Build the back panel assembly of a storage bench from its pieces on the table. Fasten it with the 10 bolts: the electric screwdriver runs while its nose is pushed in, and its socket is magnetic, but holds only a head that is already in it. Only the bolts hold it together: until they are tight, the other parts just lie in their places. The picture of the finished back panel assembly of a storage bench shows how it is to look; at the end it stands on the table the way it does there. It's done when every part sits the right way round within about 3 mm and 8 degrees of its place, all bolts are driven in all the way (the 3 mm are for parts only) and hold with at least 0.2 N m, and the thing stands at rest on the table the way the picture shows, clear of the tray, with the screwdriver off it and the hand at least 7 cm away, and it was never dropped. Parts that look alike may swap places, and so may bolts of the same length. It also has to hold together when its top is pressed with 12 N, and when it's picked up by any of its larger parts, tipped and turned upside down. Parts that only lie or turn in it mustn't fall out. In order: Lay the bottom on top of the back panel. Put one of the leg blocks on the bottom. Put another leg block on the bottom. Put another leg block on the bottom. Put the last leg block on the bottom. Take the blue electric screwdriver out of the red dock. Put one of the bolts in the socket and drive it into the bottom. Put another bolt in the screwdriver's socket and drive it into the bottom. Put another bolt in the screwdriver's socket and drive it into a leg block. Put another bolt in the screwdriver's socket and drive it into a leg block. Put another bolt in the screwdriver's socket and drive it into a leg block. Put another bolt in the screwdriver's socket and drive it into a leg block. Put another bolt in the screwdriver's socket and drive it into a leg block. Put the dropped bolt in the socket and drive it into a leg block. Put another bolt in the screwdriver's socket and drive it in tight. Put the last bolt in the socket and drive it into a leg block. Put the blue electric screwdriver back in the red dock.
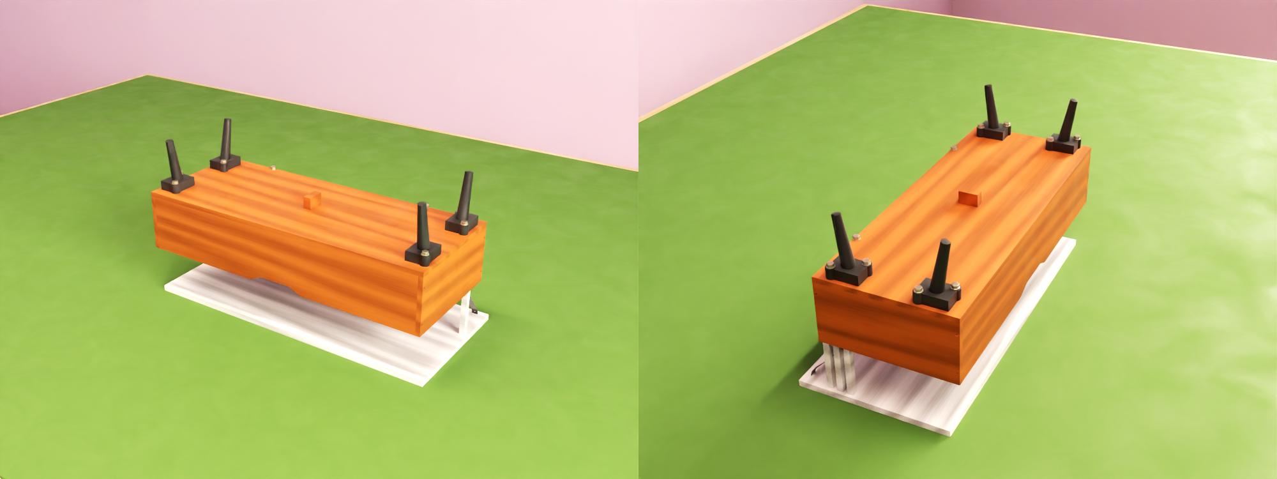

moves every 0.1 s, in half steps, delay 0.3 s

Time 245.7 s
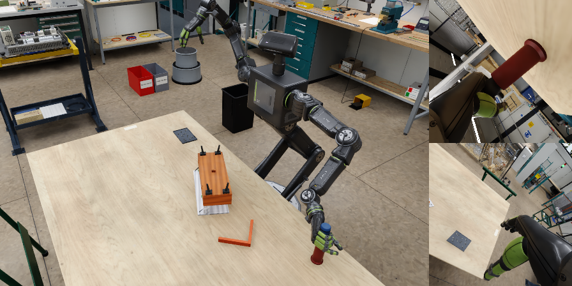C534 R469638702500600500416500446096t515488623i521606624m504606625r487607622l472604602e524636765 L612740446569508428573485567000t515461625i516437626m506458580r490462577l478463575e639685539

L493490504t501486494i502514495
L495470503t501490495
L495446503t501490496
L499428503501500502500
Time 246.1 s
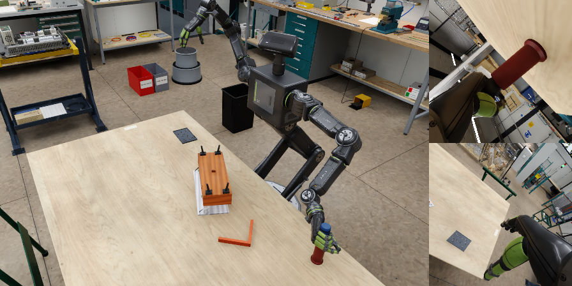C534 R469639702500600500416500446096t515488623i521606624m504606625r487607622l472604602e524636765 L612740446569508428573484567000t516454622i516444624m506458580r490462577l478463575e639685539

L501422502
L503420501
L500428500
L498446501
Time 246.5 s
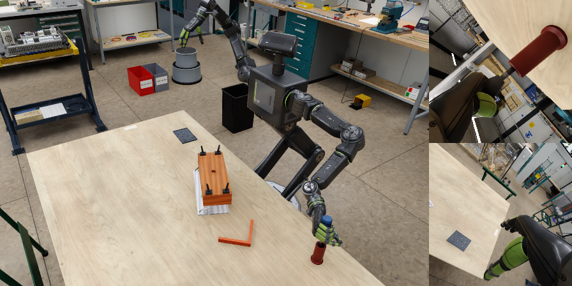C534 R469639702500600500416500446096t515488623i521606624m504606625r487607622l472604602e524636765 L611728446568509427573484566000t516454622i516444624m506458580r490462577l478463575e644684542

L497466502
L498482501
hold
hold
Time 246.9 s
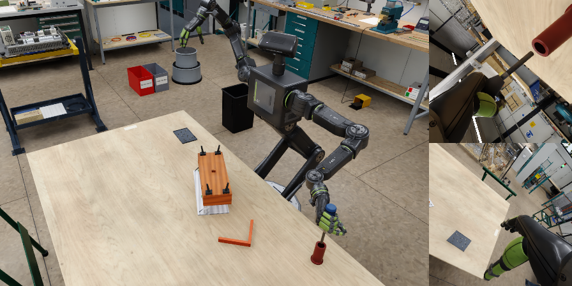C534 R469638702500600500416500446096t515488623i521606624m504606625r487607622l472604602e524636765 L612715446568509427573484566000t516454622i516444624m506458580r490462577l478463575e650684545

hold
L498496504501500502500
hold
hold
L498496501
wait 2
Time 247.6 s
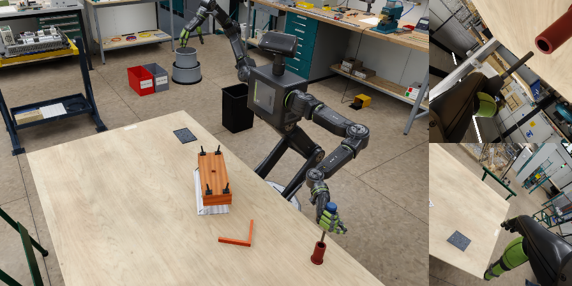C534 R469639702500600500416500446096t515488623i521606624m504606625r487607622l472604602e524636765 L612714446568509427573485567000t516454622i516444624m506458580r490462577l478463575e650684545

hold
hold
hold
hold
hold
hold
hold
hold
hold
hold
hold
hold
hold
hold
Li502511496
hold
hold
hold
hold
hold
hold
hold
hold
hold
Lt502491496
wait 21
Lt501491497
Ri499500500m500496500 Li502511496
Ri498500500m500476497r500484501l500495502
Ri496500500m501449480r500456492l502471507 Lt501490496
Ri495500500m502445456r502438465l506442491
Rm502465456r503452448l507441463 Li501512495
Rm501487473r503477457l505466455
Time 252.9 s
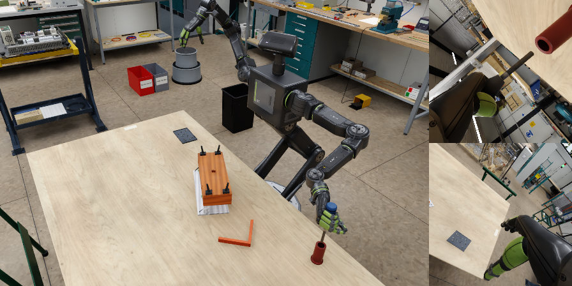C534 R469639702500600500416500446096t515488623i520606624m504599625r487603622l472603603e524636765 L612714446568509427573485566000t516455623i517445624m506458580r490462577l478463575e650684545

Rr501496479l501493468
Rm500499495l500501487
Rr500501496l501500495
Rl500500497
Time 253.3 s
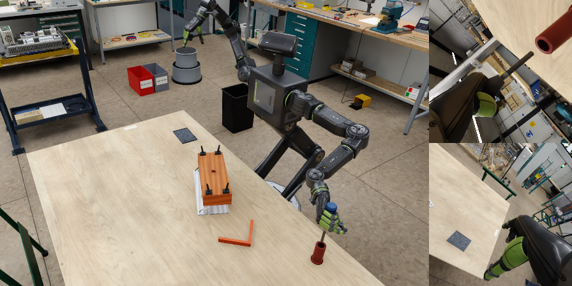C534 R469639702500600500416500446071t515488623i515604624m506545579r490540575l479538574e524636765 L612714446568509427573485566000t516455623i516445624m506458580r490462577l478463575e650684545

Rr500500498l500500498
Rr500500499
hold
hold
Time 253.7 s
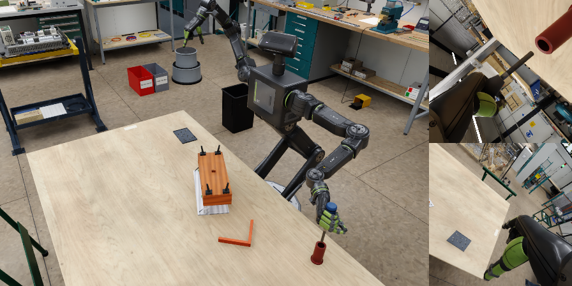C534 R469638702500600500416500446071t515488623i515604624m506544575r490540567l479539560e524636765 L612714446568509427573485566000t516455623i516445624m506458580r490462577l478463575e650684545

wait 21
R497506502t500510501i500489501 L492494510
R495520499500502500500t500512501i500488501 L479490522501504502500
R491536496500504500500t500513501i500488500 L460484538501508502500
R489552493500506500500t500510497i500490490 L446476554500512500500
R487564489500506500500t500511490i500488484 L436474564500514500500
R486572488500508500500t501513483i501489484 L430472570500516500500
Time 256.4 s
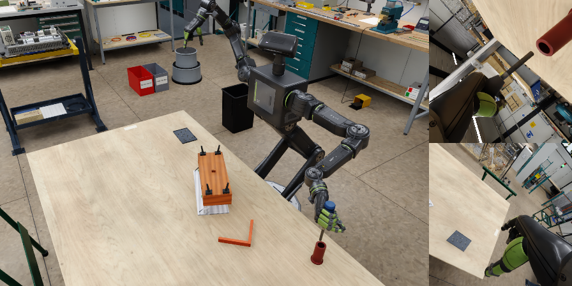C534 R469641701500600500416500446058t515496624i515594626m506544575r490540566l479539559e524637765 L609714448567509426574485565000t516455623i516445624m506458580r490462577l478463575e651684546

R486578488500508500500t500509485i501490490 L427474572502516499500i502512495
R487578487498508501500t500511491i501490497 L430476573503514501500
R484580486498508501500t501511497i501490500 L428476574501516502500
R482580485500508500500t501511499i501488500 L427474572500516500500
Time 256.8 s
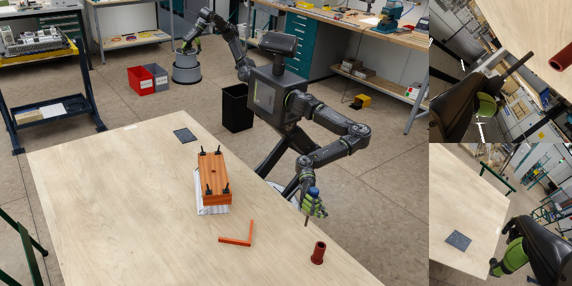C534 R466656699500600501412500452033t516513612i516578609m506544575r490540566l479539559e520645769 L594708463557509418582485556000t516455623i516445624m506458580r490462577l478463575e652683547

R483580484500508500500t501509500i501489500 L426474571502514499500
R485580483500508500500t501506500i501494500 L426476571502514499500
R486578485500508500500t501504500i501496500 L429476571500516500500
R484578486500508500500t500506500 L431476572501516502500
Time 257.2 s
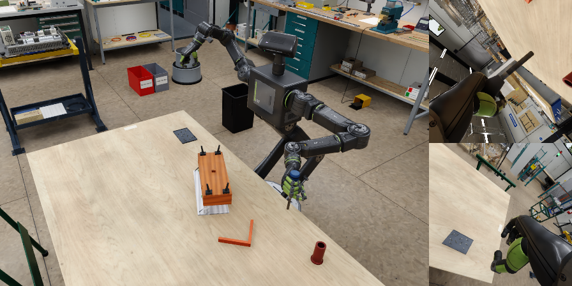C534 R463672696500600500410500456016t517524607i517567608m506544574r490540566l479539559e517651771 L580704477548509413587485547000t516455623i516445624m506458580r490462577l478463575e650683545

R484578486500508500500t500500498i501494497m500500499r500500499 L432474574501514502500
R487576487500508500500t501509494i502487492m500500497r500500497l500500498 L430474573500514500500e441482475
R489578486500508500500t502517489i504482487l501500497 L427476572502516499500
R488578484498508501500t502516492i503487492m500500497r500500497 L425474573503516501500e425476477
